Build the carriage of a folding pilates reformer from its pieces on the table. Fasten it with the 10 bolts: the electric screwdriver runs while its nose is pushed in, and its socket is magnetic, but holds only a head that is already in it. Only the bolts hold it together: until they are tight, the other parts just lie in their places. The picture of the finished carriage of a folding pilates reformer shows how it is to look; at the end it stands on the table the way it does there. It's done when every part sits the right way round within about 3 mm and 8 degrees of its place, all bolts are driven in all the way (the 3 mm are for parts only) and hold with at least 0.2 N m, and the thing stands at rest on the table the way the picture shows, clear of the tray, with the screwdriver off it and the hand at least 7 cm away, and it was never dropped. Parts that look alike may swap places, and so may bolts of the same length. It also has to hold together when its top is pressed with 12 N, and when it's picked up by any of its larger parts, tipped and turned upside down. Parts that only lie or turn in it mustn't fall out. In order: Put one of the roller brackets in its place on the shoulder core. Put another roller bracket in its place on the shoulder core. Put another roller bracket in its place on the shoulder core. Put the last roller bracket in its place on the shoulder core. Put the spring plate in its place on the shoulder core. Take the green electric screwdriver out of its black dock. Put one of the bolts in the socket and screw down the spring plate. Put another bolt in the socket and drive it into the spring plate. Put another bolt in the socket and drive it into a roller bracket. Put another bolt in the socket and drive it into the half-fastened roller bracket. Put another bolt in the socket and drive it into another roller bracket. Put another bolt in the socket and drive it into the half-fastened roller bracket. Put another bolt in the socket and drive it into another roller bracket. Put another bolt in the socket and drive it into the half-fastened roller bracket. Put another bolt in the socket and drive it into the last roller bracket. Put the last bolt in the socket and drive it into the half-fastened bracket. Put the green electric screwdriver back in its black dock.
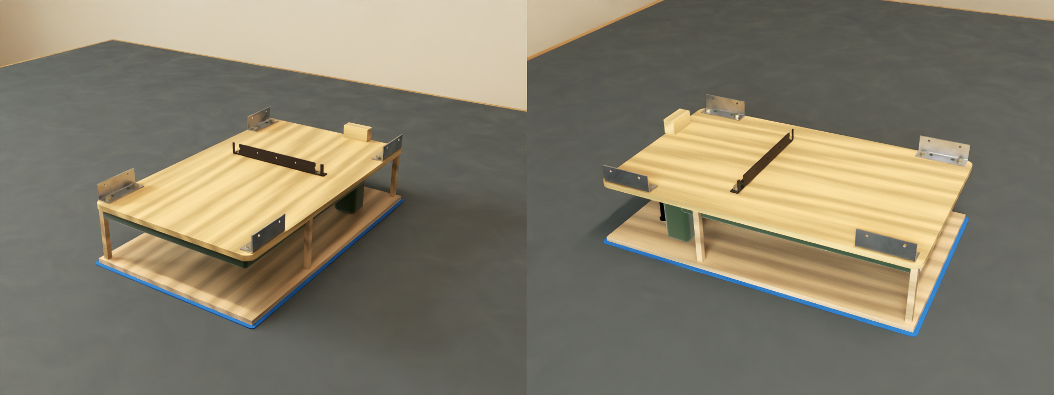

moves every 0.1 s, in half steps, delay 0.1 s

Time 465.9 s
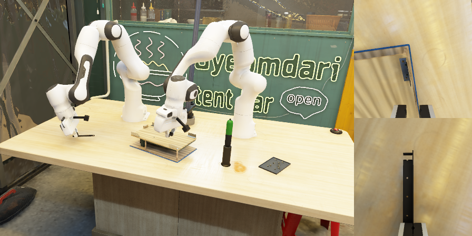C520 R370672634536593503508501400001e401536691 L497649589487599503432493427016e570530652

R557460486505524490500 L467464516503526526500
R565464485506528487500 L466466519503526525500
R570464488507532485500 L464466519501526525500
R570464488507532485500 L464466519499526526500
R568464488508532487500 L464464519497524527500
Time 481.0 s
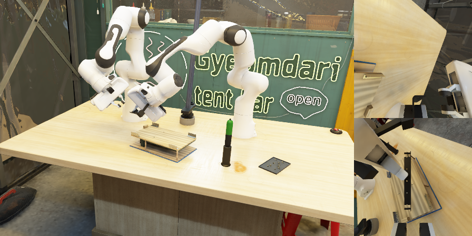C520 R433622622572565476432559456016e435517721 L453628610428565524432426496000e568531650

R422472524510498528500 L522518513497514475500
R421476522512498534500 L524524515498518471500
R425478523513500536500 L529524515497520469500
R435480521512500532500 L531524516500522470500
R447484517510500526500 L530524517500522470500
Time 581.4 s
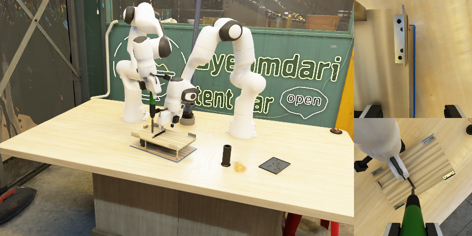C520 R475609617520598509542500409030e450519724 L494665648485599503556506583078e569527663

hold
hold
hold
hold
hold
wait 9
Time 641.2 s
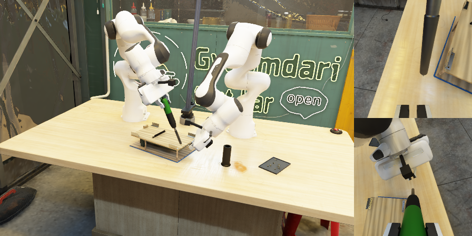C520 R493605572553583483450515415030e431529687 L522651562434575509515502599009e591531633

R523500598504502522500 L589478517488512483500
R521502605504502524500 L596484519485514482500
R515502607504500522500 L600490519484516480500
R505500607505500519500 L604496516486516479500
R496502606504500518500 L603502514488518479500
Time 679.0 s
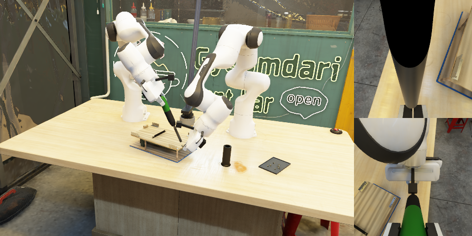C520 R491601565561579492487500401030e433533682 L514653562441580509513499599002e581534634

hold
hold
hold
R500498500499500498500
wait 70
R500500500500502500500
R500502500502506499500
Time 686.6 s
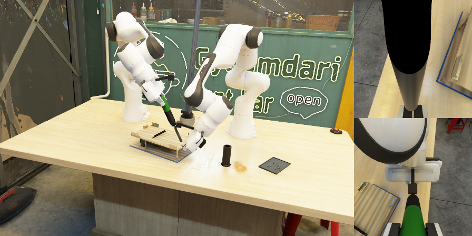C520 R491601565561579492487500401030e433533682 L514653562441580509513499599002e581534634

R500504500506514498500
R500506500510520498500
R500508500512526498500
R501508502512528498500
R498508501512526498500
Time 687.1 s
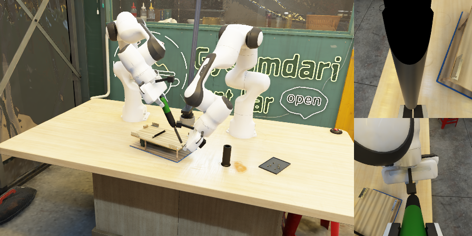C520 R491603565561579489476505403030e433533682 L514653562441580509513499599002e581534634

R500508500510522498500
R500508500508516499500
R503506501504508499500 L500498500
hold
R500500500
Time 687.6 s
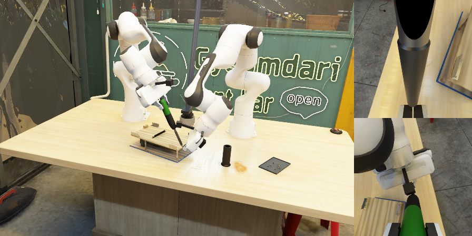C520 R492605565559579484456514411030e435532683 L514653562441580509513499599002e581534634

R502500499
R502502499
R502502499498496501500
R502500499496490499500
R501500502496490499500
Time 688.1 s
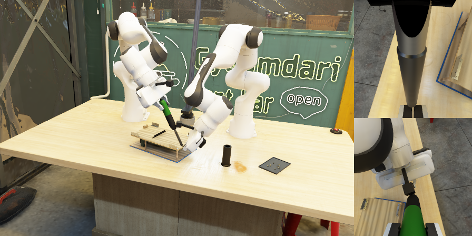C520 R492606565559579484457514411030e435532683 L514653562441580509513499599002e581534634

R499502503500498500500
R501502502504508499500
R500502500508516499500
R499500498508518499500
R501500497506512498500
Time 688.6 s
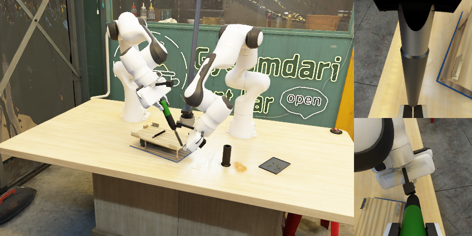C520 R492606565559579484456515412030e435532683 L514653562441580509513499599002e581534634

R501500497500502500500
R502498499494492500500
R503498501492486501500
R501500502492482501500
R500500500494488500500
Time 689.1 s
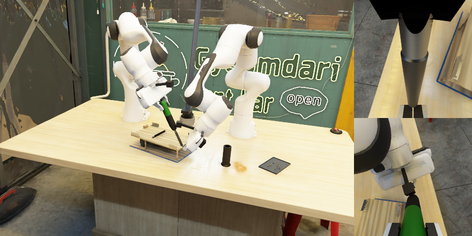C520 R492606565559579484456515411030e435532683 L514653562441580509513499599002e581534634

R498500501497498499500
R500500500502508499500
R500500500506516500500
R499500498508518499500
R499500498506514498500
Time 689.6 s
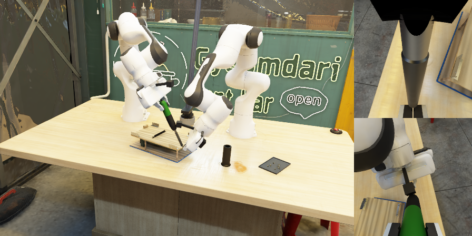C520 R492606565559579484456515411030e435532683 L514653562441580509513499599002e581534634

hold
R502498499500502500500
R500498500
hold
hold
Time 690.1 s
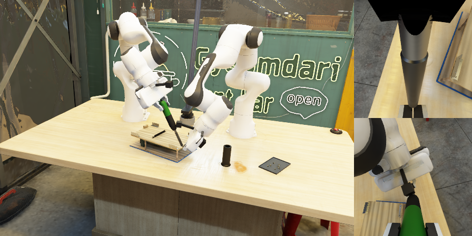C520 R492606565558579483451518415030e435532683 L514653562441580509513499599002e581534634

hold
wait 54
L500502500500500500514
L500502500500500500508
hold
hold
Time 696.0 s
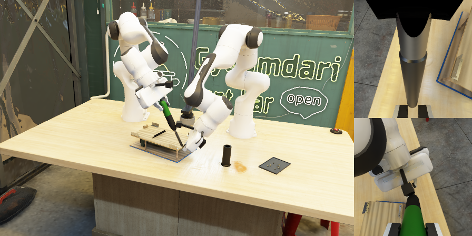C520 R492607565558579483450518415030e435532683 L514653562441580509513499599012e581534634

hold
hold
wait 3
R498496501 L502498499
R497496503501500502500 L508498499
R496494512499500504500 L516496498
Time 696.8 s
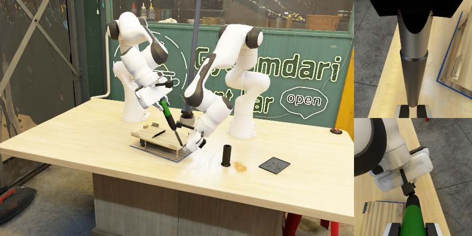C520 R492606565558579483450518415030e435532683 L515653562441580509513499599009e581534634

R499492522502502510500 L525496499501498497500
R507492536502502516500 L539494501502496495500
R516494550504500524500 L553492504504494492500
R522498560505500530500 L569492507504492488500
R526500565505502532500 L579494512507490485500
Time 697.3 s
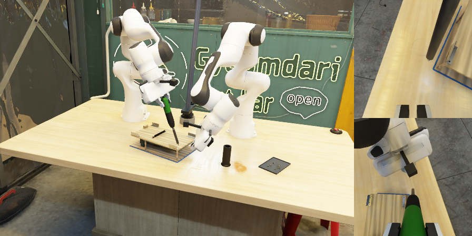C520 R493605574546587484447512416030e438528690 L525652562444582508510497599009e584531636

R528504566505502532500 L586494516508488482500
R525506559505500530500 L592494518510486480500
R521510546504500522500 L594490519509486478500
R514510533504500516500 L599490520508486476500
R504512518 L599492522508484476500
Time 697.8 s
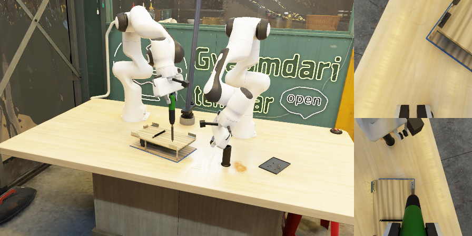C520 R500607589522597486444501417030e443523699 L548650567458590509496488599009e591525644

R503508508501500504500 L600496523508484476500
L599498522508484476500
L600502517508484476500
L601508515506484475500
L602514512506482475500
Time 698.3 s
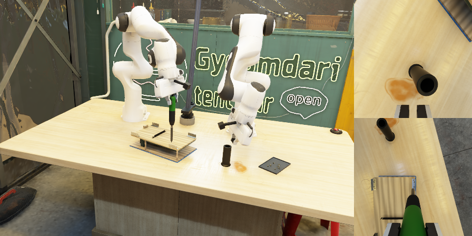C520 R500609590519597487444500417030e443523700 L575649573476597511478484596009e599521652

L602520512504482475500
L603524514504482475500
L601526515504482475500
L599528515502482476500
L596528519500484477500
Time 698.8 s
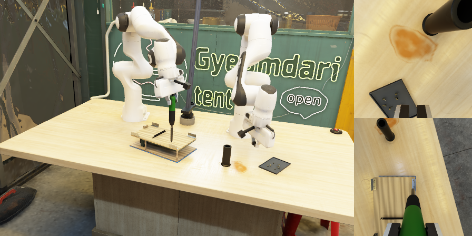C520 R500609590519597487444500417030e443523700 L601655577496599512459487591009e604520653

L592530524500484477500
L587530524500484477500
L580532520501486480500
L564532517501490485500
L546530515500492487500
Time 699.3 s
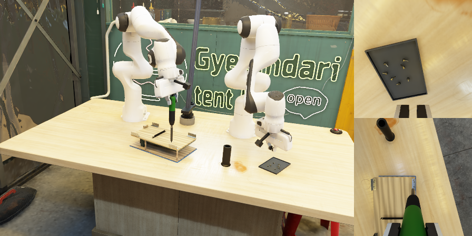C520 R500609590519597487444500417030e443523700 L624663582513598513446496584009e607522648

L530528513498494490500
L520526508500496494500
L510520503
L502512499
L497506499
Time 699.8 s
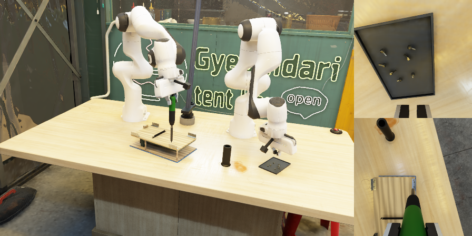C520 R500609590519597487444500417030e443523700 L630669585518597514442499582009e606525641

hold
L500500500
hold
hold
hold
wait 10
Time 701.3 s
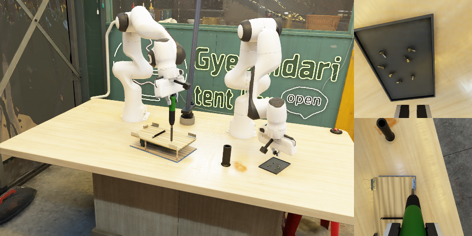C520 R500609590519597487444500417030e443523700 L630670585518597514442499582009e606525640

hold
hold
hold
hold
hold
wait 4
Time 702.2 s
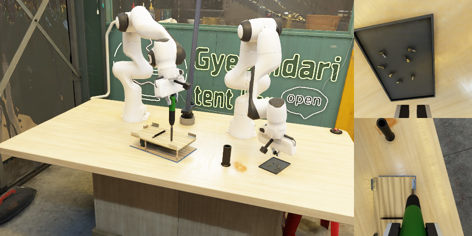C520 R500609590519597487444500417030e443523700 L630670585518597514442499582009e606525640

hold
hold
hold
hold
hold
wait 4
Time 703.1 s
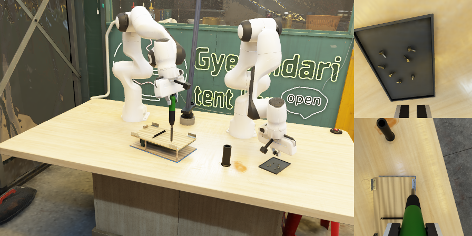C520 R500609590519597487444500417030e443523700 L630670585518597514442499582009e606525640

hold
hold
hold
hold
hold
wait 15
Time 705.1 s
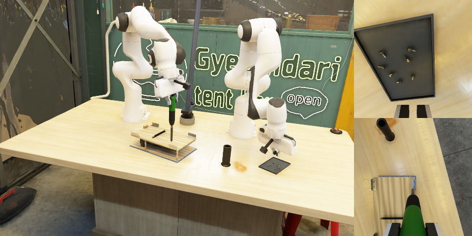C520 R500609590519597487444500417030e443523700 L630670585518597514442499582009e606525640

hold
hold
hold
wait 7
R500500500 L500504500e490502495
R501504502 L500512500
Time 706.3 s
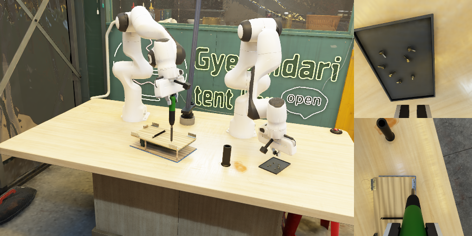C520 R500609590519597487444500417030e443523700 L630670585518597514442499582009e606525640

R499510503 L498524501500502500500
R499516503 L499534503
R496516501 L498536501500502500500
R497514499 L500530500
R497508497 L500520500
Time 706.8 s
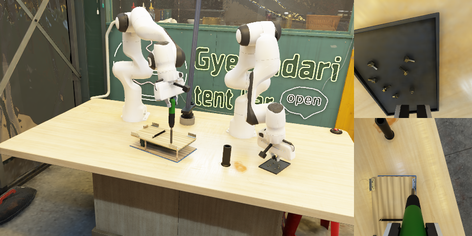C520 R500612591519597487444500417030e443524699 L630677585518597514443499582009e603529633

R497506499 L501514502
R497502499 L501508502
R500504500 L503504501
R500504500 L502502499
R500504500
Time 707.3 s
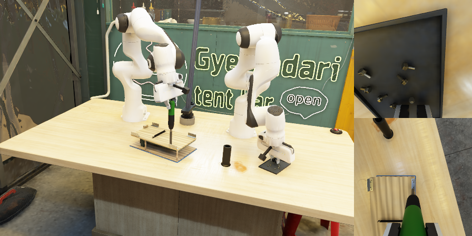C520 R499614590519597487444500417030e443524698 L630680585518597514443499582009e603532630

L500502500
R500502500 L499504498
hold
hold
hold
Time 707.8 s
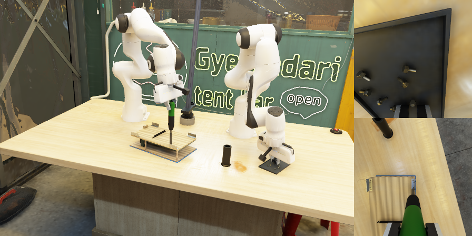C520 R499615590519597487444500417030e443524697 L630681585518597514443499582009e602532629

hold
R498498501
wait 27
R501498502 L500500500499502498491
R503500503
R504500505 L500500500500500500500
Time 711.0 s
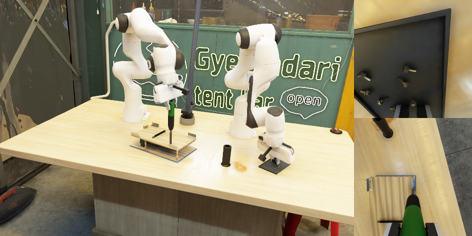C520 R499615591519597487444500417030e443524698 L630680585519597513444500583003e602532629

R503500503
R500500500
R499500496
R495500493
R495500493
